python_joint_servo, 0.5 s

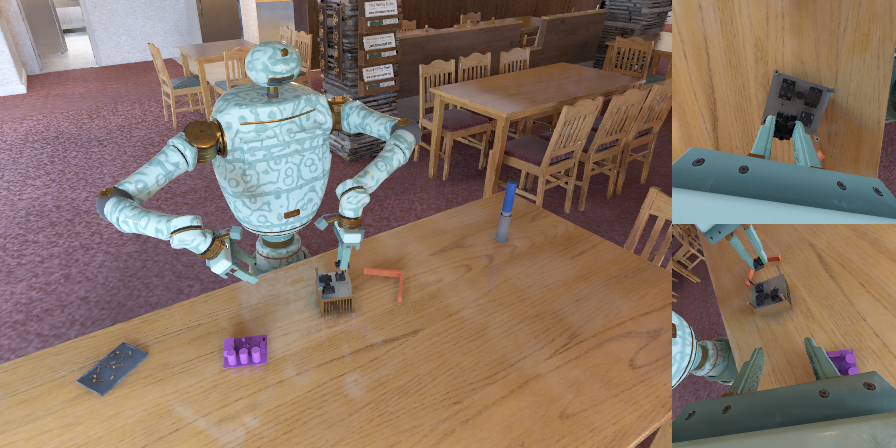R joints 59 66 -52 102 136 -86 -18, 466 -260 215, 4 66 -75, 94 -27 -19, 56. L joints 102 13 -107 87 120 -77 -15, 493 -3 158, -1 -16 -99, -96 29 -4, 25. Torso joints 312. Base. Camera 1409 -540 930, -74 42 -52, 50 86 -2
right.servo_j([1.037, 1.158, -0.906, 1.788, 2.382, -1.507, -0.321])
right.gripper.move(0.056)
left.servo_j([1.777, 0.228, -1.875, 1.511, 2.093, -1.337, -0.261])
left.gripper.move(0.025)
torso.move(0.312)
base.move(0.000, 0.000, 0.000)

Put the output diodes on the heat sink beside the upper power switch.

right.servo_j([1.208, 1.164, -1.048, 1.747, 2.298, -1.712, 0.230])
left.servo_j([1.720, 0.087, -1.945, 1.350, 2.075, -1.424, -0.283])
left.gripper.move(0.017)
